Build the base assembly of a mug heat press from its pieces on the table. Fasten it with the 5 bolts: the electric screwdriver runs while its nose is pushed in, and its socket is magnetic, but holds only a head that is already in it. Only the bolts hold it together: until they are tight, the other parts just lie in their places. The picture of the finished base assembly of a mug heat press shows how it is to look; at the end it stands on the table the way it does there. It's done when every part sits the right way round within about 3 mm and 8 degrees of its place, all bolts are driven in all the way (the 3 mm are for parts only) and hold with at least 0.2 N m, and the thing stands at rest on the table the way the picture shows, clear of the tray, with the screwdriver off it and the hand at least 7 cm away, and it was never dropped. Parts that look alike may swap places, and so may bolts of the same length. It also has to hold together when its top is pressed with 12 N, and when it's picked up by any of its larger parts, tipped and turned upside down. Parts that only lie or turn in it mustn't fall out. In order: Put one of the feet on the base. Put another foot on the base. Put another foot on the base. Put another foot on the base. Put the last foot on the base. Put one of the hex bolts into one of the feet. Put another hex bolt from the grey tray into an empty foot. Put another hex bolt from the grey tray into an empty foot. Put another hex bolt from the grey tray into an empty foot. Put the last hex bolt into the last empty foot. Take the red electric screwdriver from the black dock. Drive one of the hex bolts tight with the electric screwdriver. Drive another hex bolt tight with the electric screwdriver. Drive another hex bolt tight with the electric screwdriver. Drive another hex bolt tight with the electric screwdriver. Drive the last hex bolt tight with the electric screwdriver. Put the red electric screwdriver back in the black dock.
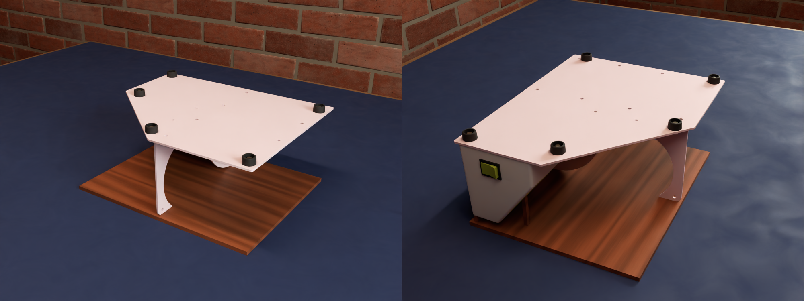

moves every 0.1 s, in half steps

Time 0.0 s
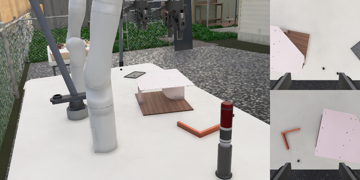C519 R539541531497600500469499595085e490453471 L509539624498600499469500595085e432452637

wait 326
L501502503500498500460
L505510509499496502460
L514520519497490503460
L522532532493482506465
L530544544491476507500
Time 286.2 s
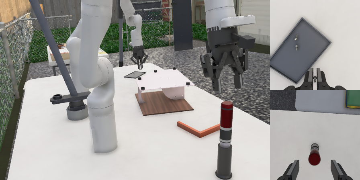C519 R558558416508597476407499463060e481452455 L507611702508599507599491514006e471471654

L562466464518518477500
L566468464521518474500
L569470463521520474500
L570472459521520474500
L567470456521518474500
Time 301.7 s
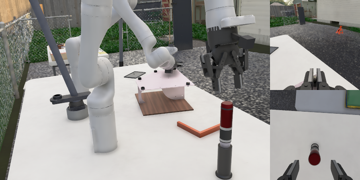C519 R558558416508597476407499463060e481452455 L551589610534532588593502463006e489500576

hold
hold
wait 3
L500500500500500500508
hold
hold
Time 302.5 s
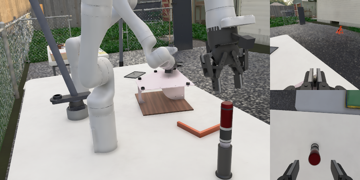C519 R558558416508597476407499463060e481452455 L551589610534532588593502463010e489500576

hold
L499498497
L498494493
L494490483
L491484475
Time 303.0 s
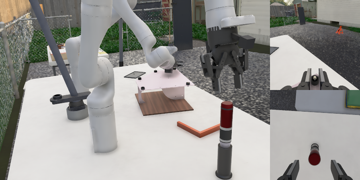C519 R558558416508597476407499463060e481452455 L551588608534532588593502463014e488500575

L487480469
L487476469
L490480472
L495486481
L496494490
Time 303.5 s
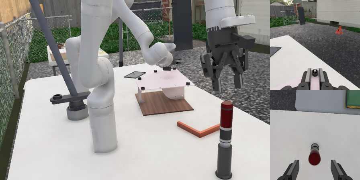C519 R558558416508597476407499463060e481452455 L548583601534532588593502463014e485498573

L497498497
hold
L500500500
hold
hold
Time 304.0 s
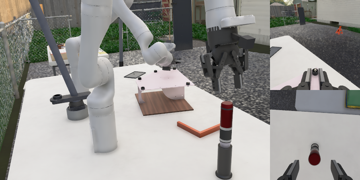C519 R558558416508597476407499463060e481452455 L547583600534532588593502463014e485498573

hold
hold
hold
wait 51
L500500500500500500496
L502498505497502497500
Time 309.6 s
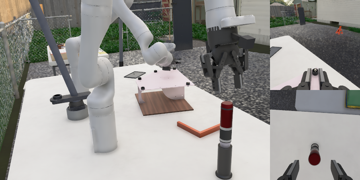C519 R558558416508597476407499463060e481452455 L547583600534532588593502463014e485498573

L507496514494502493500
L515490527492506488500
L521488540488508482500
L523484550483510478500
L524482559480512475500
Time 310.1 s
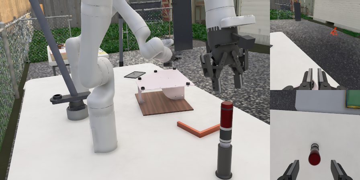C519 R558558416508597476407499463060e481452455 L552580608543535583590487459010e482489580

L525480562478516474500
L526480564476516473500
L522484569475516475500
L517488576476516480500e466448560
L509492575478516485500
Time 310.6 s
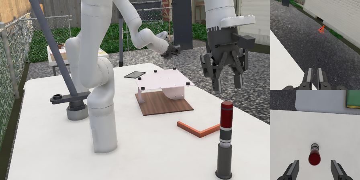C519 R558558416508597476407499463060e481452455 L558575626562539568578458453010e475475596

L504496566478514489500
L502498559482514491500
L500498560481512493500
L495502561480512496500
L491504561481512499500e480476593
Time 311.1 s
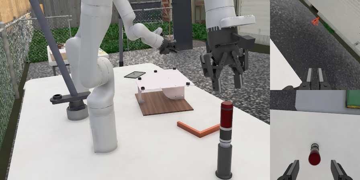C519 R558558416508597476407499463060e481452455 L559575643572544553569444454010e469466612

L487508559482510502500e479480601
L483510560481510503500
L478512560481510505500
L472516564480508507500
L467516567478506511500
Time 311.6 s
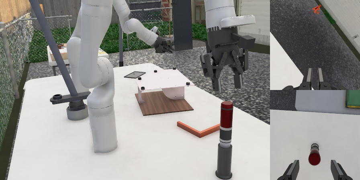C519 R558558416508597476407499463060e481452455 L554578659574555539568439459010e461461635

L461520571477504515500
L456522573478502517500
L449528568479500520500
L444528566480498522500
L439530566480496524500
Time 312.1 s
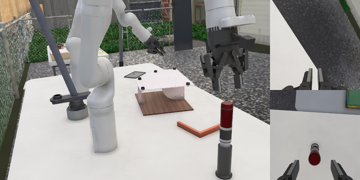C519 R558558416508597476407499463060e481452455 L541585677563573527577444470010e449459651

L437530566479494526500
L431534565478492528500
L431534561479490531500
L430534558481486531500
L430532552484484530500
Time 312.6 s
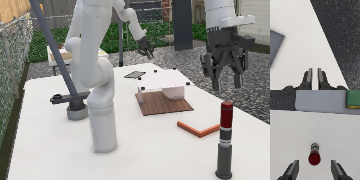C519 R558558416508597476407499463060e481452455 L523594694540590516591462487010e446460659

L427534548484484530500
L427532544486484531500e528518522
L425532543486482531500
L429532543486482529500
L436538537487484527500
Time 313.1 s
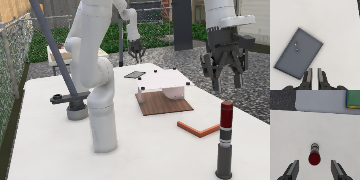C519 R558558416508597476407499463060e481452455 L503602706513599507599487506010e453465665

L450540528491488522500
L464542520493492517500
L480538512496496509500
L491530505
L497518501
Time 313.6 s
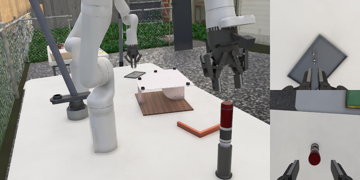C519 R558558416508597476407499463060e481452455 L494612711500600501599500512010e460472672

L498508499
hold
hold
hold
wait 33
L500502500
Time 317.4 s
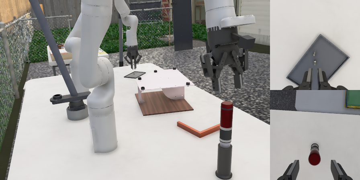C519 R558558416508597476407499463060e481452455 L494613711500600501599500512010e460472672

L499508502
L499516504
L498524506
L500528506
L500530504
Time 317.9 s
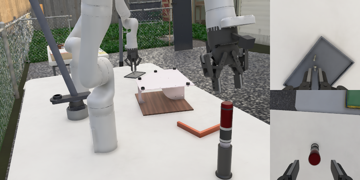C519 R558558416508597476407499463060e481452455 L494618712500600501599500512010e462475675

L501528503
L500524500
L501514503
L500508500
L500504500
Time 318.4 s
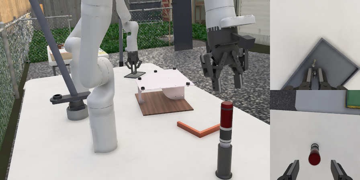C519 R558558416508597476407499463060e481452455 L494623713500600501599500512010e464478678

hold
hold
hold
hold
hold
hold
hold
hold
hold
L500502500500500500495
L500502500500500500495
L500502500500500500495
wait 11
L501500498
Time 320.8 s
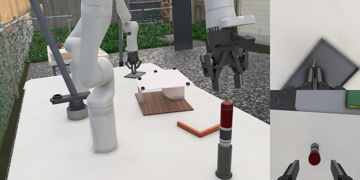C519 R558558416508597476407499463060e481452455 L494623713500600502599500512006e464478678

L499498497
L501496492
L503496488500500500500
L503500486
L500502489
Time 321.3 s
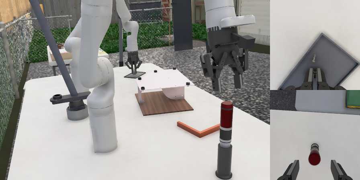C519 R558558416508597476407499463060e481452455 L494623710500600501599500512006e465477676

L500502496
L501500498500500500505
L500500500500500500504
hold
hold
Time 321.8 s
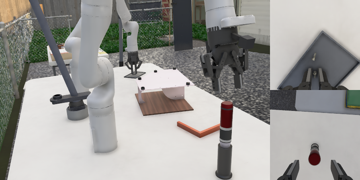C519 R558558416508597476407499463060e481452455 L494623710500600502599500512010e465477676

L500498500
L501498503
L501498509
L498500510
L497500512
